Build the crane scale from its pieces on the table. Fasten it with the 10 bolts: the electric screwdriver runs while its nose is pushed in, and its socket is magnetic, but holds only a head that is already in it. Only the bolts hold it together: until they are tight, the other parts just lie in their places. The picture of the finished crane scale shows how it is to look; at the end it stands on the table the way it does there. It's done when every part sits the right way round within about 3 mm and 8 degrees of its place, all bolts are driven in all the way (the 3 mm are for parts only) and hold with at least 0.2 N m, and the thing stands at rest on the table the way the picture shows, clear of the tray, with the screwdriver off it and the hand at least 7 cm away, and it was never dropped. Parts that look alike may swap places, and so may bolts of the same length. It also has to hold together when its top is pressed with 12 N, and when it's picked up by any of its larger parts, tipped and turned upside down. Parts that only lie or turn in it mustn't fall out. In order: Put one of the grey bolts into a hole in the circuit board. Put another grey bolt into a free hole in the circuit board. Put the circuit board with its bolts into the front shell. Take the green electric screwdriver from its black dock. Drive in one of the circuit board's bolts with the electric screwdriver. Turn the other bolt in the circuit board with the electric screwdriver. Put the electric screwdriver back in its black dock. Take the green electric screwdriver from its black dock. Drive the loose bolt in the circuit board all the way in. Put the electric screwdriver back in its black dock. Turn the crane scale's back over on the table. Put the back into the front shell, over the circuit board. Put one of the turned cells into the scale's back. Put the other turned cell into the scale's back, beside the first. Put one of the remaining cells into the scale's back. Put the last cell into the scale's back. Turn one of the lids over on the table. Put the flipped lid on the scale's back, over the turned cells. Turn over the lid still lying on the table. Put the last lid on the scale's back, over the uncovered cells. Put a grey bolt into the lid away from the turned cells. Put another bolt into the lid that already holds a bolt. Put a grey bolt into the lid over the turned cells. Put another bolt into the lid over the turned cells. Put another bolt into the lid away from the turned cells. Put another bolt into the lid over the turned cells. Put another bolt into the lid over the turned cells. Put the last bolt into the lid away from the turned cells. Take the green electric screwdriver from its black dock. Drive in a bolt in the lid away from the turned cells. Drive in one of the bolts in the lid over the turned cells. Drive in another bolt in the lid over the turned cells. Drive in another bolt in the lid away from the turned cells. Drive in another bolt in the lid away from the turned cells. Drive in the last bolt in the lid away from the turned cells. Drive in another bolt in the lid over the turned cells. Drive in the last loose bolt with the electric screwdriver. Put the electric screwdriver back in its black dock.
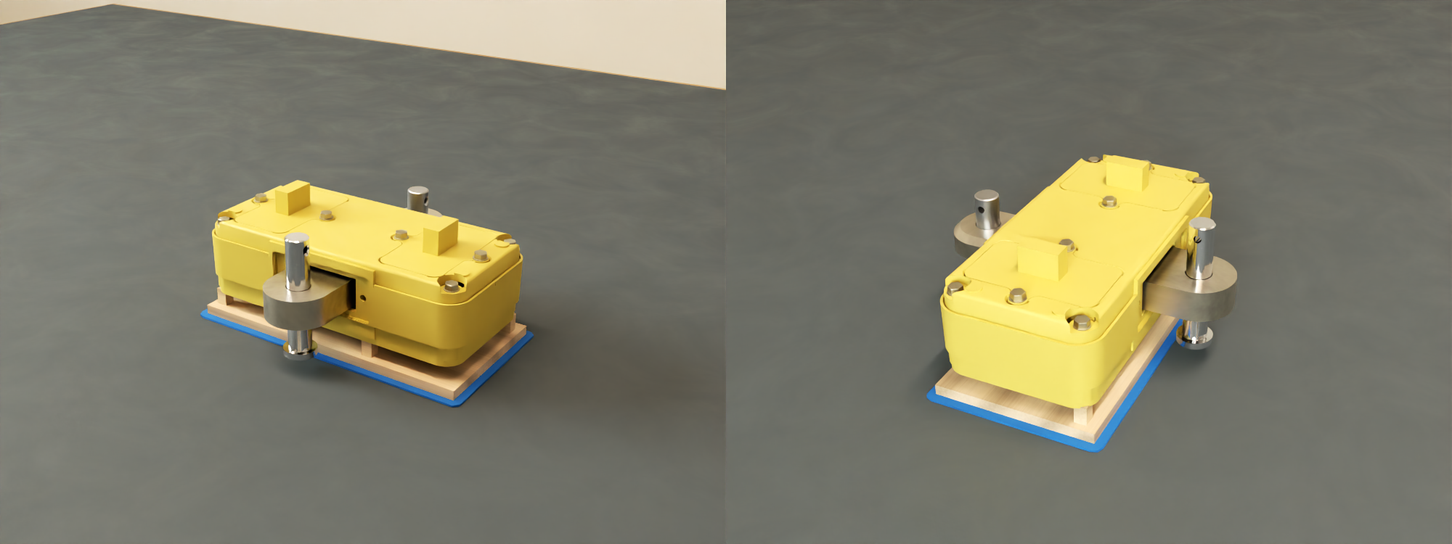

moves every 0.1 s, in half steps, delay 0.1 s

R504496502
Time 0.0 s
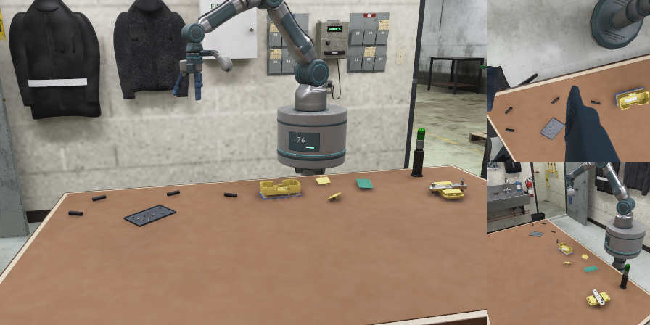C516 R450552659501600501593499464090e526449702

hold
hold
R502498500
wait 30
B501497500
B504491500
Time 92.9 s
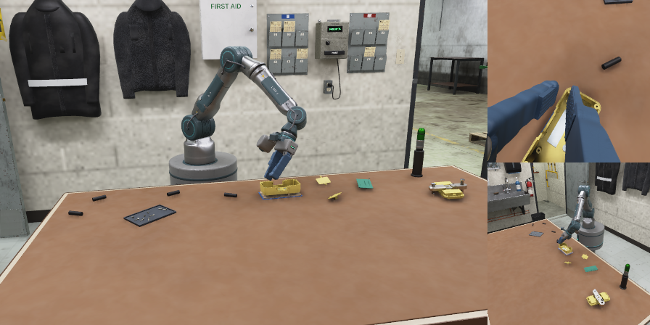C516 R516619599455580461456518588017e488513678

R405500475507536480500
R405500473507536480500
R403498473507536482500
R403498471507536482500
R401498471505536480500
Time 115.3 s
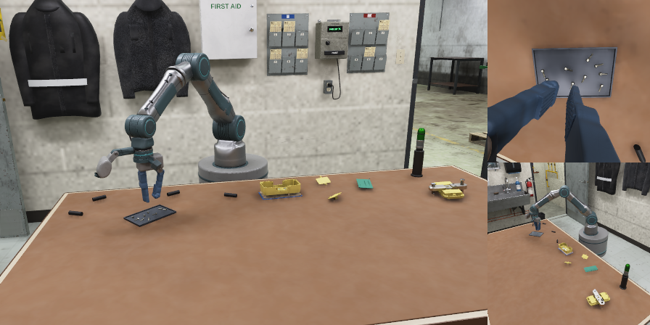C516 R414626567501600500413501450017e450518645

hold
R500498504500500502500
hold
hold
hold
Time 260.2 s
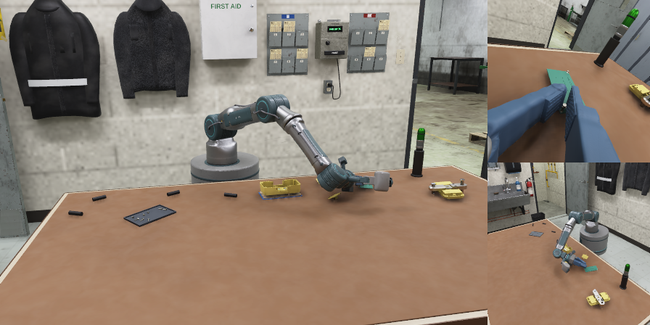C516 R613630621562531572578487439006e525559640

hold
R500498504
R500500504
hold
R500500502
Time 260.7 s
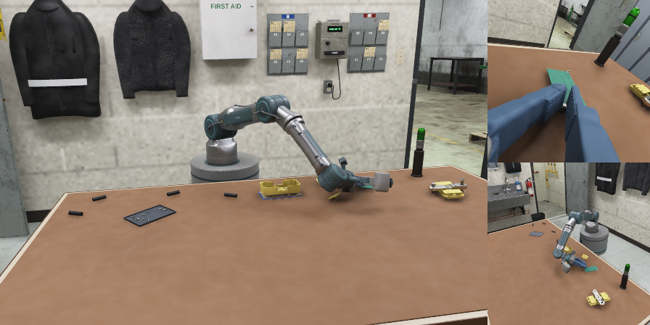C516 R613631622562531572578487439006e525559640

R500500502
hold
hold
hold
hold
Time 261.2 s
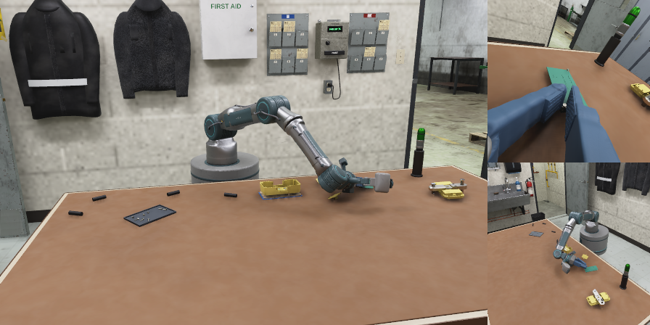C516 R613631622562531572578487439006e526560640

hold
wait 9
R500498504498500500514
R500498504498500500507
hold
R498498502
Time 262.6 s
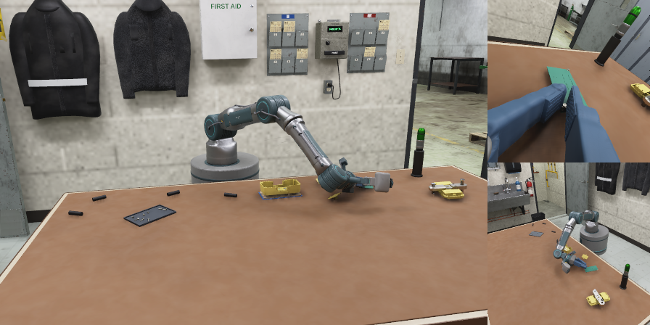C516 R614631622562531572578486439007e526559640

hold
hold
hold
R500496502
R500492500
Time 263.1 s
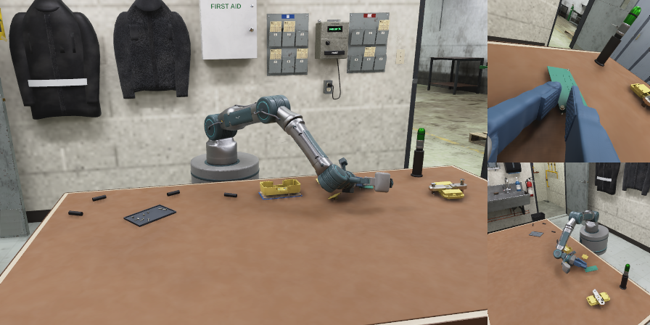C516 R614631622562531572578486439013e526560640

R502482500
R502474502
R502472502
R500478502
R500486502
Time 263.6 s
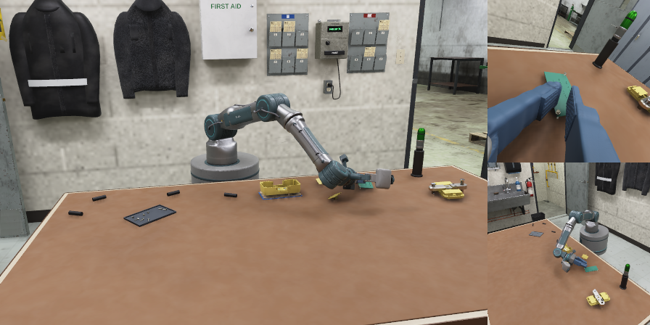C516 R614627621562532572578486439013e525558641

hold
hold
hold
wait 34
R500492502
R500480502
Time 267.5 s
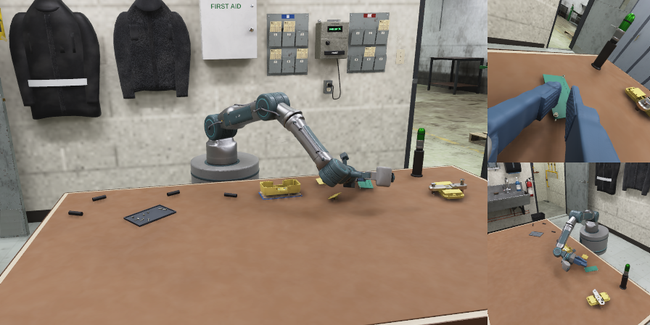C516 R614626621562532572578486439013e525557641

R498466502496496498500
R496456506488490493500
R496460508475480487508
R495472514459468478500
R495488516447458473515
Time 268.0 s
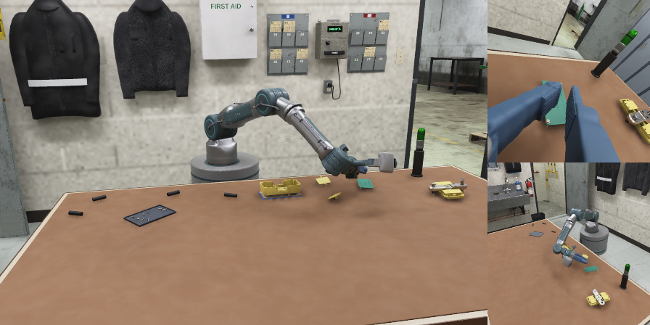C516 R614618622557537574582473450019e525553643

R495496518442452469500
R495498518440448467507
R495502518442444467500
R495502516446440467507
R497502518449436469500
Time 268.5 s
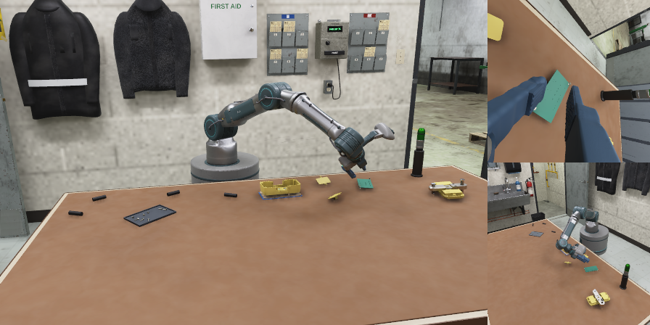C516 R613618626537561570577438513041e528548648

R497502518451434469507
R497502518453432470500
R495500516455430472507
R495500516457428472500
R495500514459426474507
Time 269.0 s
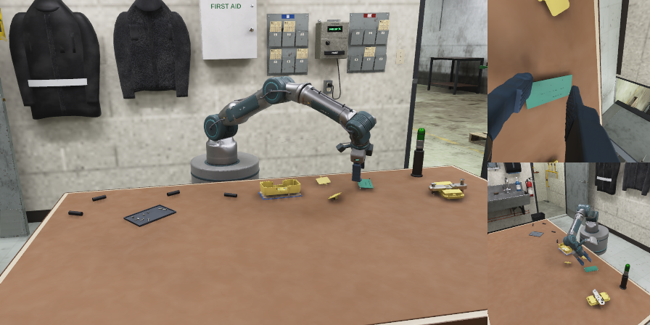C516 R612619630518581556530441575053e533543656

R495498514461424476500
R497498514463422478500
R497498514465422482500
R495500512465422484500
R497500512467420486500
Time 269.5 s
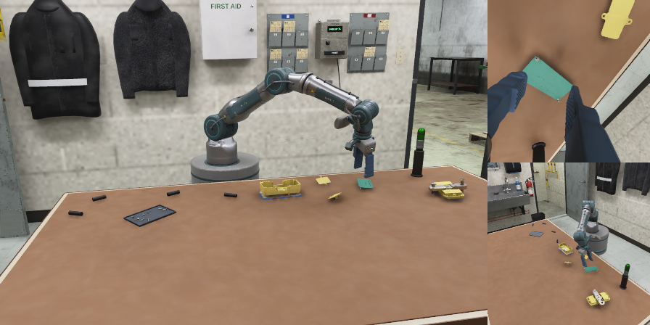C516 R611620633505594534459471587060e535535666

R497498512469418488500
R499498512470416490500
R499498512472420493500
R499502510474430495500
R498506508478446497500
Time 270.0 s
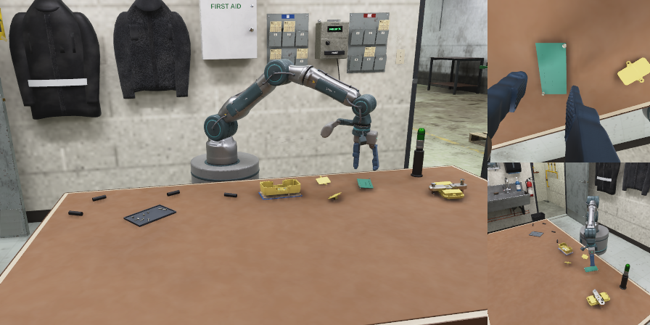C516 R611621635499599511411494545060e535527676

R498508506486466499500
R498506504494482500500
R498502502498494500500
hold
hold
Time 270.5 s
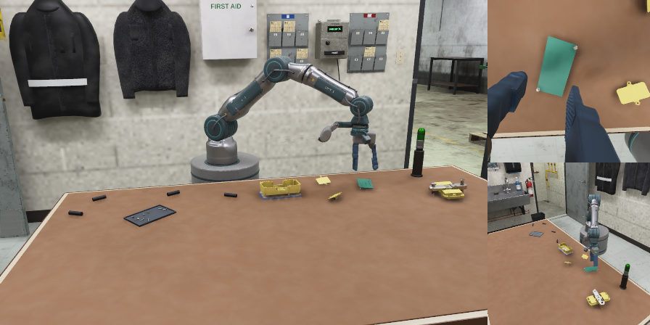C516 R610623635499600501402499518060e534524680

hold
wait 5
R500502498500500502500
R499512488500500506500
R497526480501498512500
R497536476501498514500
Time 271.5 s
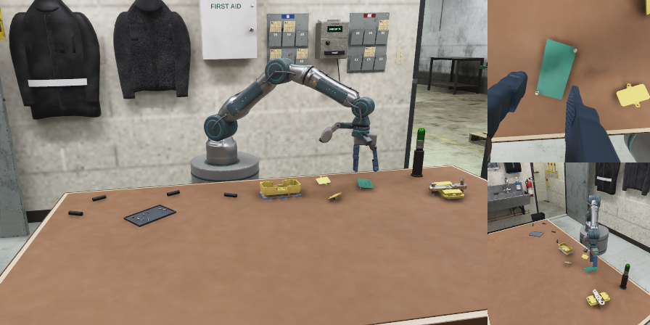C516 R610625634496600501402496518060e536526679

R499540480501498512500
R498538492
R498530500500500502500
R498520504
R502510502
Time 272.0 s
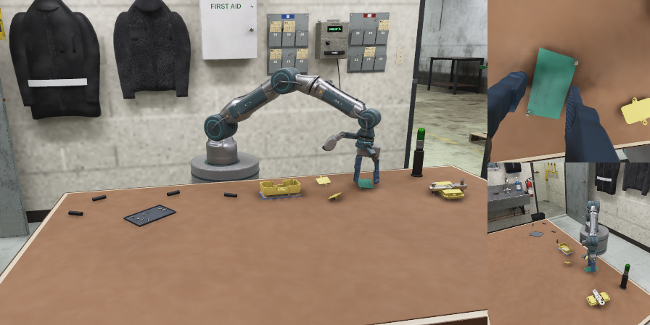C516 R610634630489599502402489517060e541535675

R502504502
hold
R500498502
hold
hold
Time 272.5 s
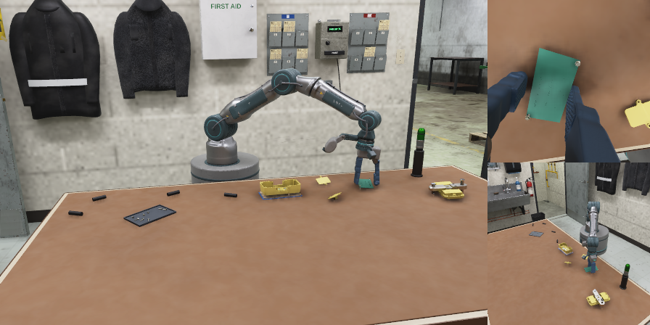C516 R611636630489599502402489517060e542536675

hold
hold
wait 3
R498496502500500500486
hold
hold
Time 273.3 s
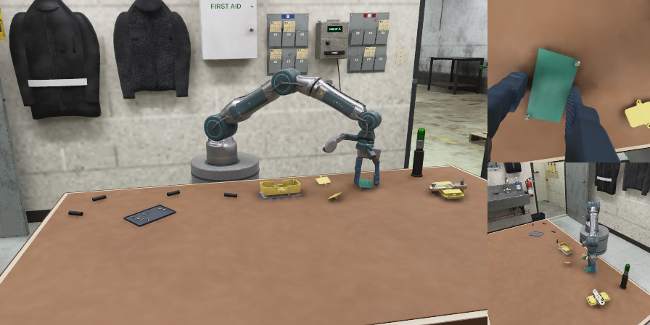C516 R611636630489599502402489517052e542536674

R500498504
hold
R500498502500500500492
hold
R498494502
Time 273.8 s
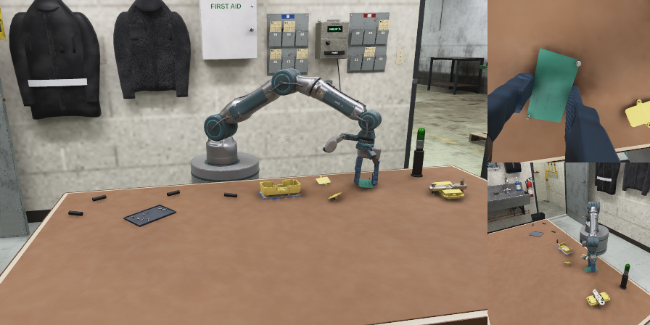C516 R611636630489599502402489517051e542537675

R498488502
R498472502
R498456502
R498450502
R498454502
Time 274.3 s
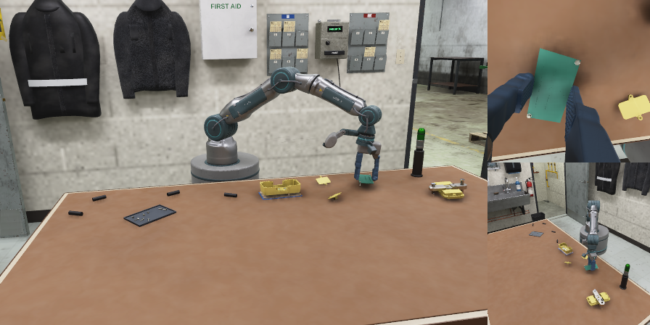C516 R611631630489599502402489517051e541535675

R500468502
hold
hold
hold
hold
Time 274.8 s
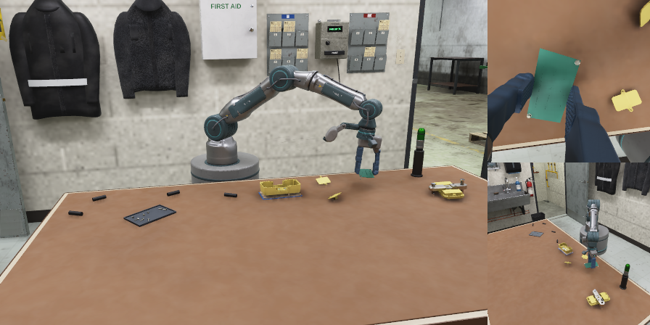C516 R611625630489599502402489517051e540533676

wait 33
R496494502
R492486500498504500500
R478480497498510500500
R456474494500518498500
R430476488500528498500
R409484483500536498500
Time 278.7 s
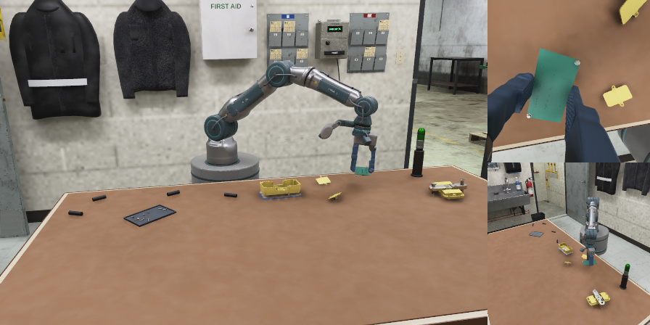C516 R605621629490599502404490526051e536528676

R397492481502542500500
R395496483502544500500
R395498485500544500500
R395498481500544500500
R393496479500544500500
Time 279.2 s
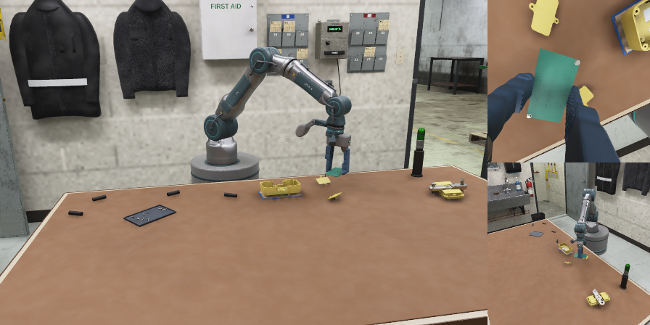C516 R578620624493600506421491561051e520514676

R393496481502544500500
R391494484500544502500
R391490484500544502500
R393488483500544502500
R395488481502544500500
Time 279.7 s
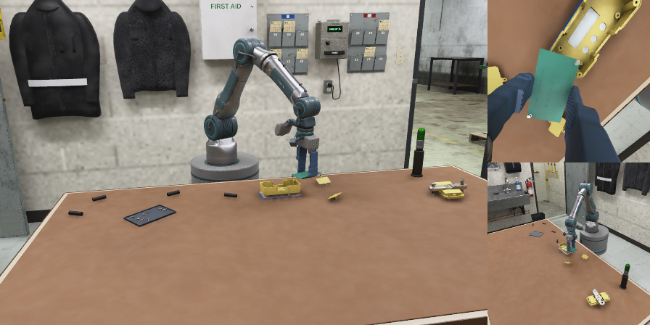C516 R550619619497600509452491587051e503506676

R405494481502540502500
R423502484500534502500
R446510489500524502500
R470512496500514502500
R488510499
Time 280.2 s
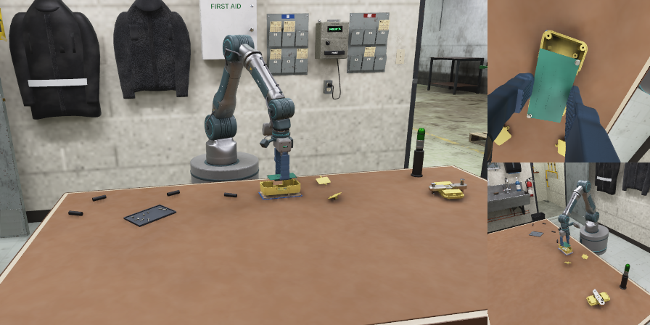C516 R530620614499599511480489597051e492502676

hold
hold
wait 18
R500498502
R498504504498500498500
R498508504
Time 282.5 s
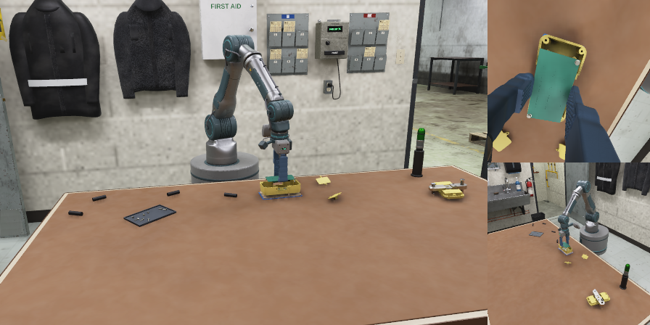C516 R529621614499599511481489598051e492502675

R498512506500498498500
R500514506500498500500
R500516506498498500500
R498514506
R498512504
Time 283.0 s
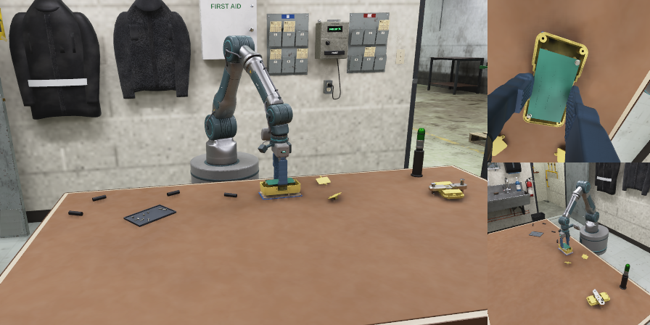C516 R529625615500600510480490597051e493503674

R498508504
hold
hold
R500498502
hold
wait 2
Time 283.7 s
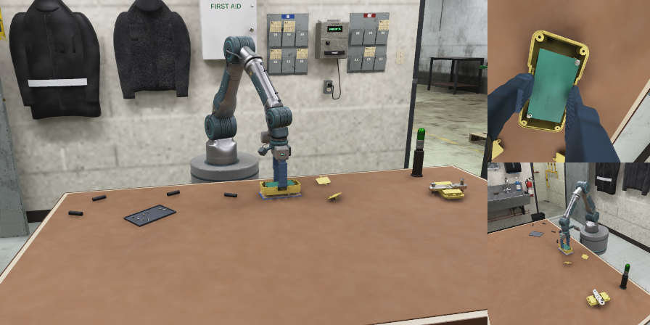C516 R529628615500600509479491597051e493503674

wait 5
R498498500
R500500500
R500502500498500502500
R500502502
R500502502
R498502502
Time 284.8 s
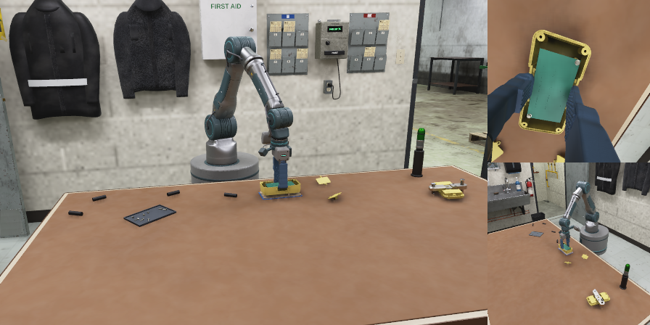C516 R529629615499600509480491598051e494504673

R498504502
R498504502
hold
R500500502
R498502504
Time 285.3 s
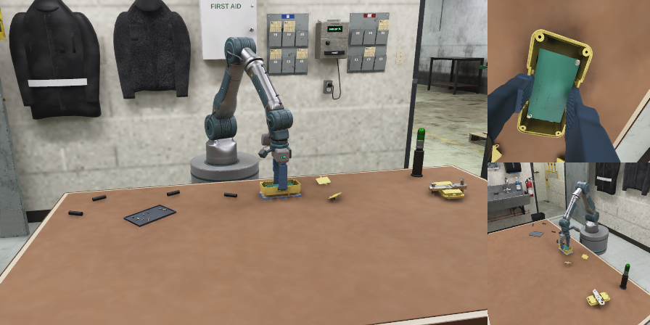C516 R529630615499600509480491598051e494504673

R498504504
R500504502
R500506502
R500498502500500500500
hold
hold
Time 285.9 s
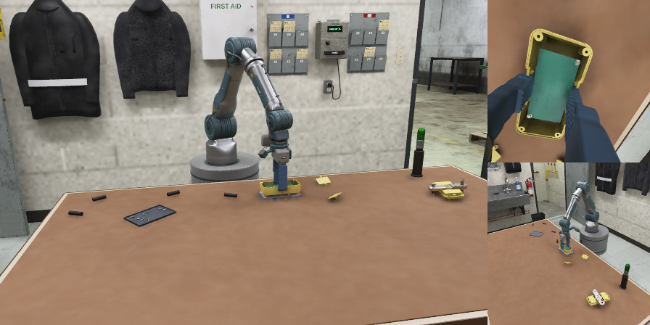C516 R529631615499600508480492598051e494504673

hold
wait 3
R498498502502500500514
R498498502502500500506
hold
hold
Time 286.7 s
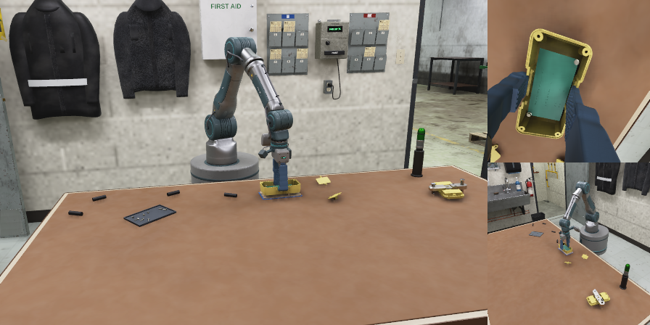C516 R529631615499600508479492598057e494504672

hold
hold
hold
R500494502
R500490504
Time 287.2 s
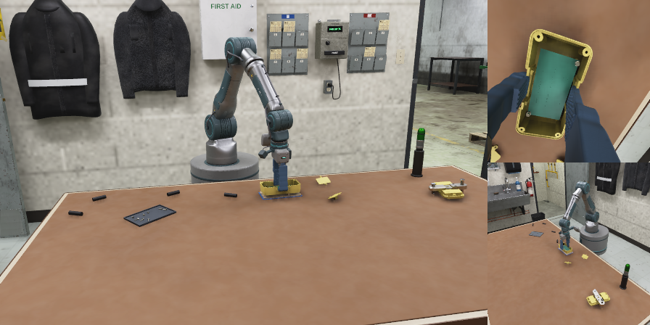C516 R529631615499600509480491597057e494504672

R500476504
R500464506
R498452506
R498450506
R498458504
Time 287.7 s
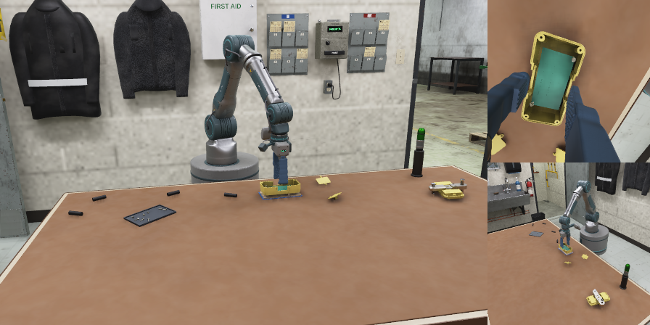C516 R529624616499600508480491598057e492502676

R500474502
R500486502
R500494502
hold
hold
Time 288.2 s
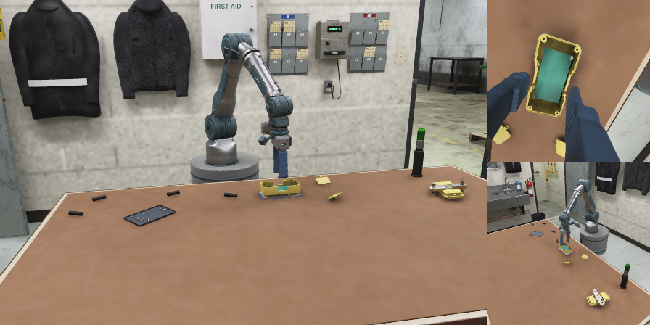C516 R529618616499600509480491597057e491500679

hold
hold
hold
hold
hold
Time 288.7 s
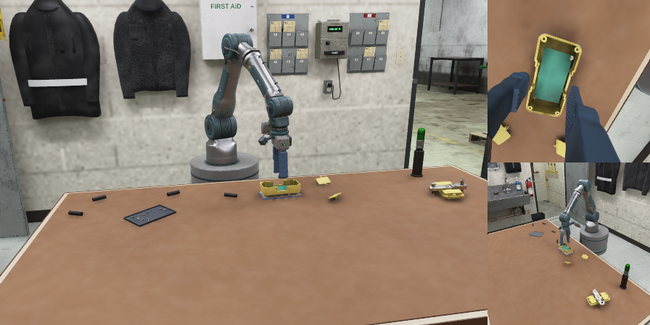C516 R529618616499600509480491597057e491500678

hold
hold
hold
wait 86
R500498502500500500493
R500498498
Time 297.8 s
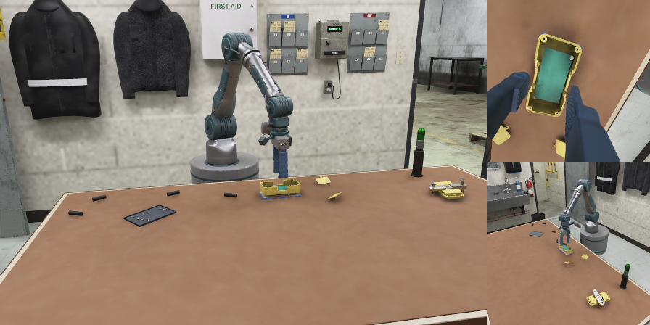C516 R529618616499600509480491597057e491500678

R500498492498500500479
R501498486494500500500
R503500482494500498485
R505502480494498498500
R505502478494498500487
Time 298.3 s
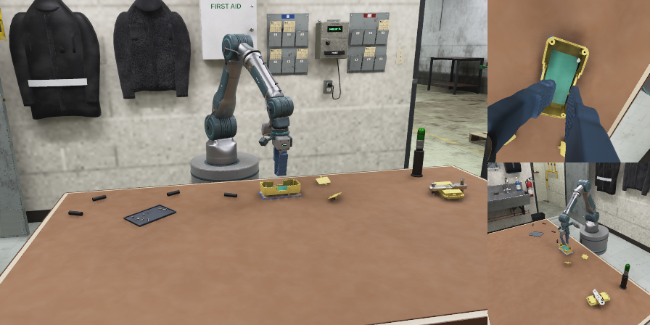C516 R530619612499600506479494598021e491501677

R505502478492500500500
R503504478494500500494
R501508482494500500500
R501514488
R502520498
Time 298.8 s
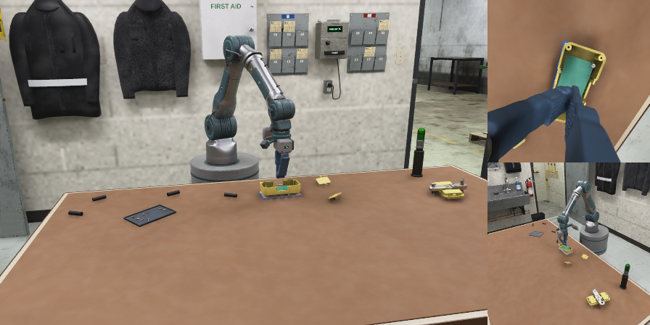C516 R531621606500600501479499598000e493503675

R500524502
R500526502
R498524502
R498518502
R498510504
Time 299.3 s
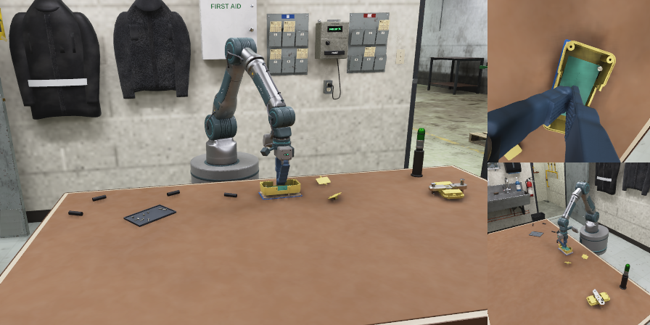C516 R531628606500600500479499598000e494505672

R500504502
R500500502
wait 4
R498498502
R498500502
R498504502
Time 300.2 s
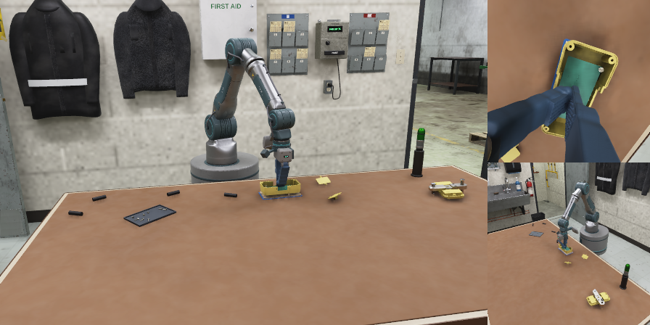C516 R531629606500600500479500598000e495505671

R498504502
R500504502
R500504504
R500504504
R498502504
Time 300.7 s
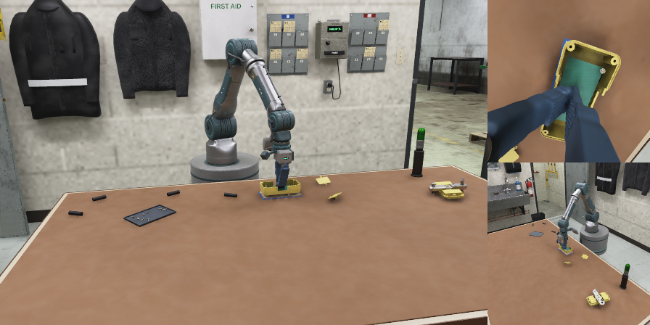C516 R531631606500600500479500598000e495506670

R498500502
hold
hold
hold
hold
